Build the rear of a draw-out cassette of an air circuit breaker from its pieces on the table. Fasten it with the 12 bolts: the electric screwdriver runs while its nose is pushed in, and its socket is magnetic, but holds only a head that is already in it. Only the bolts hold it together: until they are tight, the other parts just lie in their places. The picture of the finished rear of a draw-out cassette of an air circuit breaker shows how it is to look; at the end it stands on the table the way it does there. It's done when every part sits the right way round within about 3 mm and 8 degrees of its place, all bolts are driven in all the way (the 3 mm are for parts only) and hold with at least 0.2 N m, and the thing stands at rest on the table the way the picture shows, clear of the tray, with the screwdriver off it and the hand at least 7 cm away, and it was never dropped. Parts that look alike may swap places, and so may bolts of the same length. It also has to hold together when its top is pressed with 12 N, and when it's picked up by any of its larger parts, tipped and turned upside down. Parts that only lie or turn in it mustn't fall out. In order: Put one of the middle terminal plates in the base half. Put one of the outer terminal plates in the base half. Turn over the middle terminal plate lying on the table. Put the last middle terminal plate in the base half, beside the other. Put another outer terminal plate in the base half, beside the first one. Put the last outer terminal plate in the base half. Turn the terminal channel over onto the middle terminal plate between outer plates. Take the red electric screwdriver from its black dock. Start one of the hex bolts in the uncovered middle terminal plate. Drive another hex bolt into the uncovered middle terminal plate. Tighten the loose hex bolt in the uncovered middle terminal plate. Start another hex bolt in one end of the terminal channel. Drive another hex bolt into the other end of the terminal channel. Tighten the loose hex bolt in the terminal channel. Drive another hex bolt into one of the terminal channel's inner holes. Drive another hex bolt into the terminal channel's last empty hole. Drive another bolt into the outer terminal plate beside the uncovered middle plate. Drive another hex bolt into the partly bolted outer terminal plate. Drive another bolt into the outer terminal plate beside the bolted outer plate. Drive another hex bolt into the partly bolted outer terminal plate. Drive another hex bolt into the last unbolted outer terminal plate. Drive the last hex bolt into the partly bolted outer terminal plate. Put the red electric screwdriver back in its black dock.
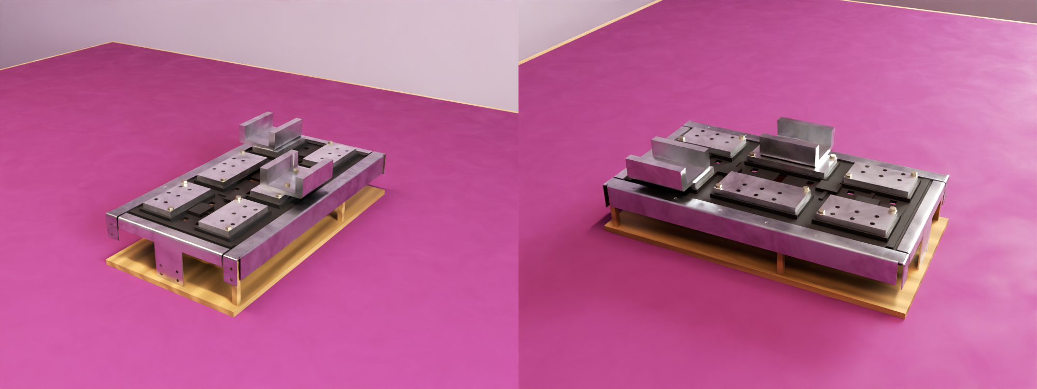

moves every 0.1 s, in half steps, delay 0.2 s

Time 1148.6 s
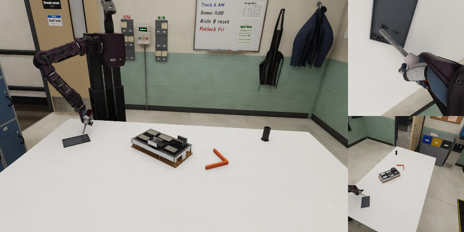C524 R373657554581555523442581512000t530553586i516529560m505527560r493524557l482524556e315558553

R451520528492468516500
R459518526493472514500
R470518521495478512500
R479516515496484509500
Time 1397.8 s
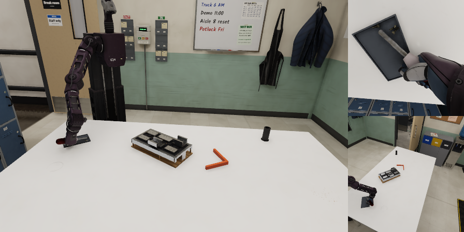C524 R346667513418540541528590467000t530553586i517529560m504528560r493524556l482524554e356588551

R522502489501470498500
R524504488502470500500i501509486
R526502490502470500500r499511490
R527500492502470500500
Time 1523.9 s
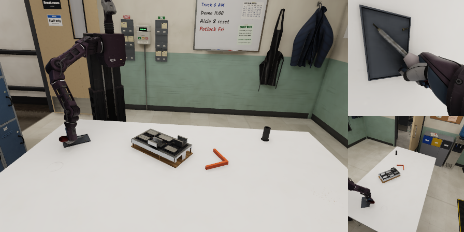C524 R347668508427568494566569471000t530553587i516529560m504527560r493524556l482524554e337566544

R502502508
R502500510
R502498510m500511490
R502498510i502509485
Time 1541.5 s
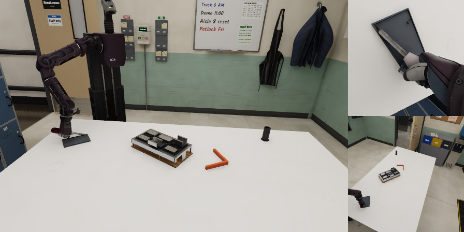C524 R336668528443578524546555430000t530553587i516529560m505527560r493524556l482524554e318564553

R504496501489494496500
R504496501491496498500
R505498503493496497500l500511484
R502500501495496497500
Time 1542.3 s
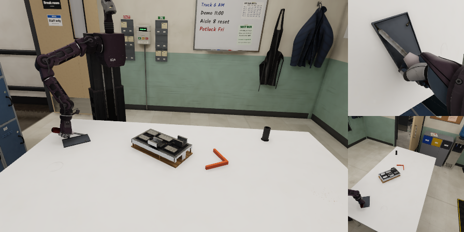C524 R337668526446583513553546429000t530553587i516529560m505527560r493524557l483524554e316563554

R504498499492494494500
R504500501493496496500
R505500503493496496500
R504498501495496495500
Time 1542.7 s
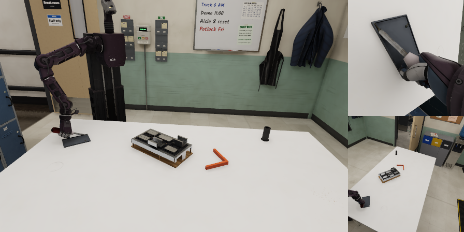C524 R337668525449586506558539429000t530553587i516529560m505527560r493524557l482524554e315563555

R502498501495496495500
R502498500495496497500
hold
hold
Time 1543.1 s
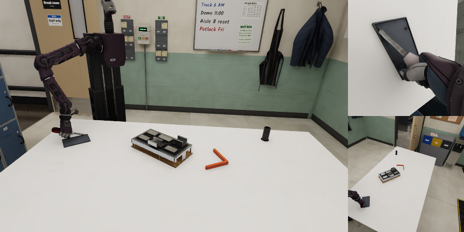C524 R338669525452588501561534428000t530553587i516529560m505527560r493524557l482524554e314563556

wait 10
Rm499511490
hold
Rl499511485
hold
hold
hold
hold
hold
hold
Rm500511490
hold
R499500506500502498500
R496502509499506494500
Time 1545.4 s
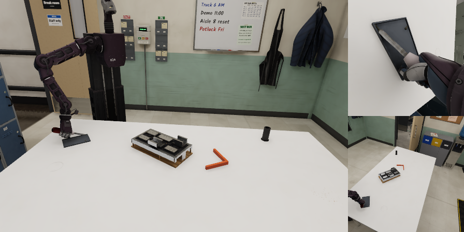C524 R338669525452588501561534429000t530553587i516529560m504528560r493524557l482524554e314563556

R498500511499508496500
R500498510502504500500
R501496506502502501500
R499498502
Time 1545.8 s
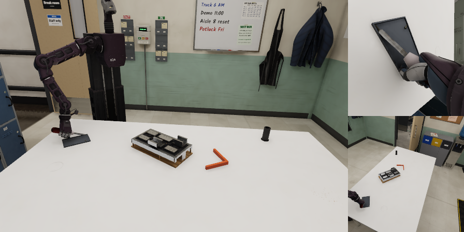C524 R337669526454589502559532426000t530553587i516529560m505528560r493524557l482524554e313563556

R499498502503502505500
R497498505508504508500
R499498506510506508500
R501498506508504506500r499511489
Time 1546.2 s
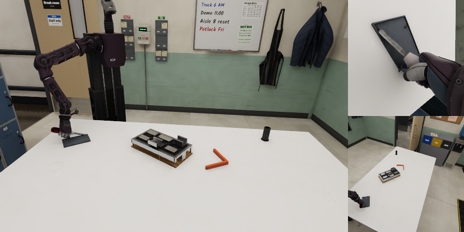C524 R337669526453588505557535426000t530553587i516529560m505528560r493524557l482524554e313563556

R501498506506502507500
R504498507505502505500l499510484
R501500506
R500500502
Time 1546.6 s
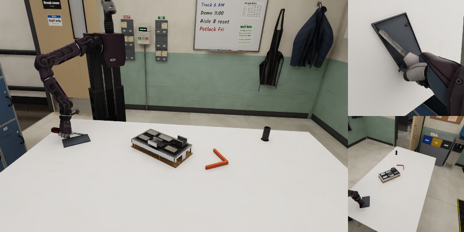C524 R336669527450585513552542426000t530553587i516529560m505528560r493524557l482524554e315563555

R499498502505500505500
R499498504510504508500m500510489
R499500506510506508500
R501500506507504504500
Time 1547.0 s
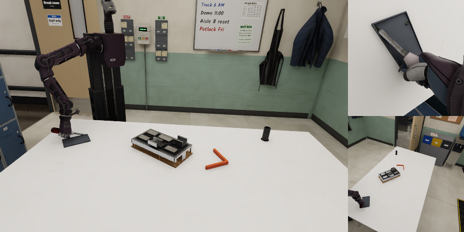C524 R336669528449584516551545426000t530553587i516529560m505528560r493524557l482524554e315563554

R501498506505502505500l500510484
R503496505503502505500
R504498507504502507500
R503498505503500505500
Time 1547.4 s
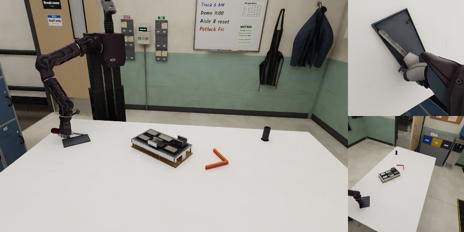C524 R336669529447581524546551428000t530553587i516529560m505527560r493524557l482524554e317564554

R503498505503500503500
hold
Ri500509484
hold
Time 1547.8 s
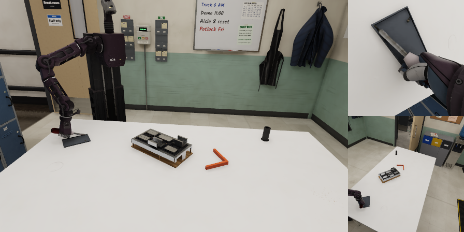C524 R336669529446579528543555428000t530553587i516529560m505527560r493524557l482524554e317564553

hold
Ri501509484m500511490
hold
hold
Rr498511488
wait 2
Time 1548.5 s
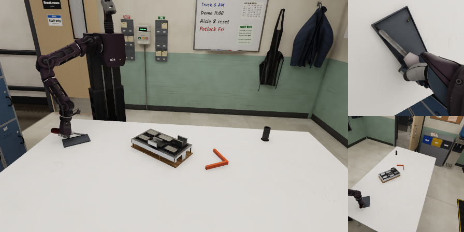C524 R336669529445579528543555428000t530553587i516529560m505527560r492524556l482524554e317564553

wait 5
Rr499511489
Rm499510490
hold
hold
hold
R505500503503496503500
R504498501506496507500
R502498501508496508500
R500498500508498508500l499510483
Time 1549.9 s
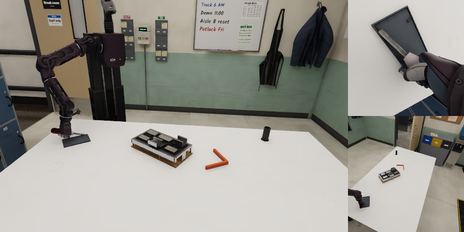C524 R336669529445578529542557429000t530553587i516529560m504527560r493524557l482524554e318564553

R501500504508500506500
R501498506505500505500
R504498507503500505500
R504498507503500505500
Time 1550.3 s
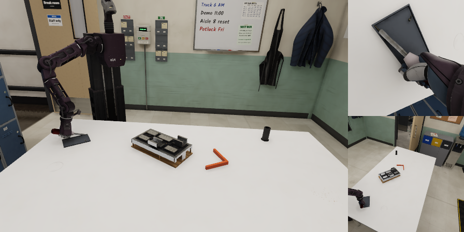C524 R336668529442574534540562433000t530553587i516529560m504527560r493524557l482524554e320565552

R501500506503500505500
R499500502m500511490
R499498504505500505500
R499498506510504508500l500511484
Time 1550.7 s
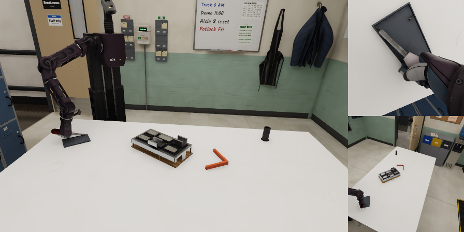C524 R336668530441572538537565434000t530553587i516529560m504527560r493524557l482524554e321566552

R499498506510504508500
R501500506508502506500
R504500507505500505500
R504500507505500503500
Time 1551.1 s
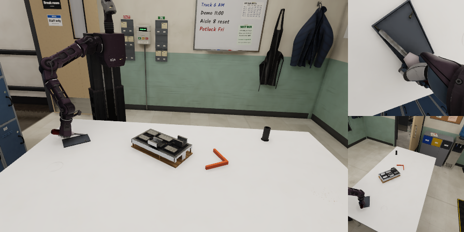C524 R335668530441567544533571437000t530553587i516529560m505527560r493524557l482524554e322567551

R501500504
R499500502503498503500i502509485
R499498504507500504500
R499498504512504507500
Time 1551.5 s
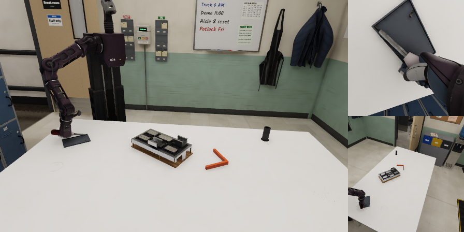C524 R335668531441565548531573439000t530553587i516529560m505527560r493524557l482524554e324568551

R499500506512504505500
R501502506509502504500
R503500505507500503500
R504500507507500503500
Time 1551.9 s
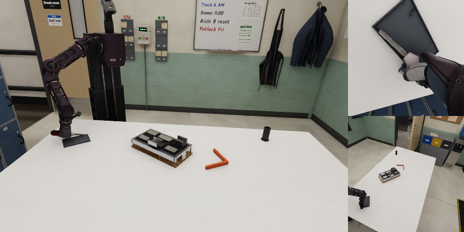C524 R335668531441559555527578444000t530553587i517529560m505527560r493524557l482524554e326569550

R501498506
R501496504501498504500i501509485
R499498502505500505500
R499502502512502505500l499510484
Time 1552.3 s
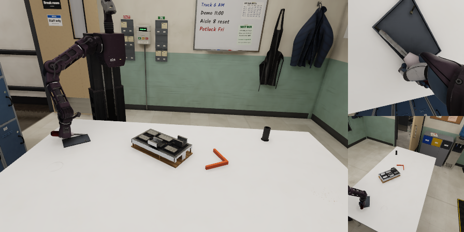C524 R335668532441556558526581447000t530553587i517529560m505527560r493524557l482524554e327571550

R501500504512502505500
R501498506508502506500
R503496505504502507500
R504498507503500505500
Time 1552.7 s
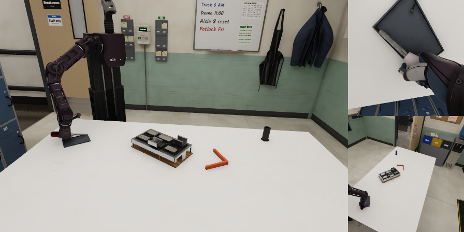C524 R335668532441550563522585453000t530553587i517529560m505527560r493524557l482524554e330573549

R501500504
R500500502501498504500
R499496502504500507500
R499496504509504510500
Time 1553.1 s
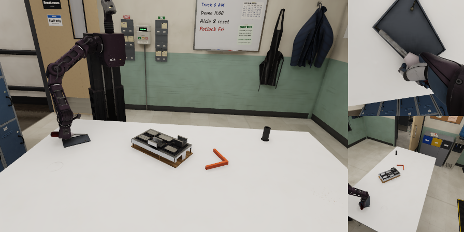C524 R335668532441547566520587455000t530553587i517529560m505527560r493524557l482524554e332574549

R501496506509504510500
R503498505506502509500
R504500507506500507500
R506500507505500505500i501509485
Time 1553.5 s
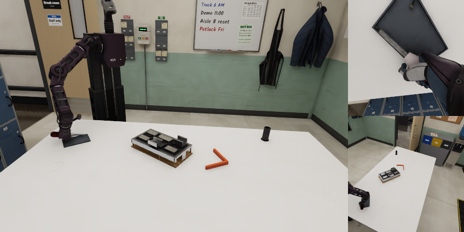C524 R335667533441540570514590460000t530553587i517529560m505527560r493524557l482524554e335576549

R504500507505500505500
R503500505505500505500
R503500505
Rr499512489
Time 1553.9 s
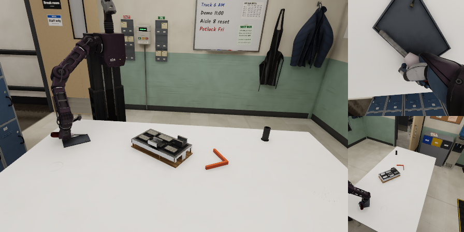C524 R335667534442536573511593464000t530553587i516529560m505527560r493524557l482524554e337578549

hold
hold
Re481542533
hold
Rl500511484
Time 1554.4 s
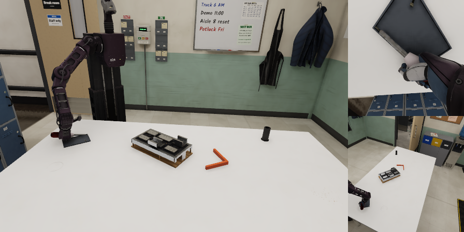C524 R335667534442535574511593465000t530553587i516529560m505527560r493524557l482524554e339579549

hold
hold
hold
hold
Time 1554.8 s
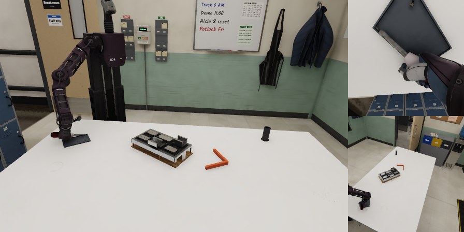C524 R335667534442534574511593465000t530553587i516529560m505527560r493524557l482524554e336584553

hold
hold
Rr499511489
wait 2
R502494501
R500486502
R499480502i500509485e486480491
R495474503
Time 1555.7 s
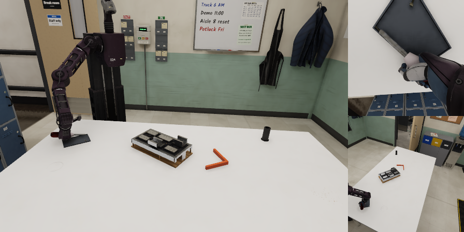C524 R335667533442534574511593465000t530553587i516529560m505527560r493524557l482524554e336584553

R494472501
R495472503e482474494
R497482505
hold
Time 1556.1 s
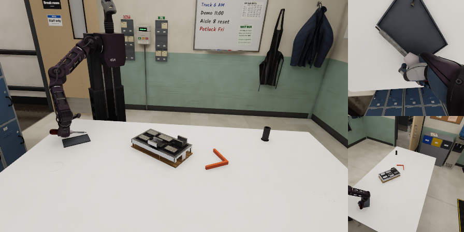C524 R334662534441534573510593465000t530553587i516529560m505527560r493524557l482524554e332580552

Ri501509485
hold
Rl499510485
hold
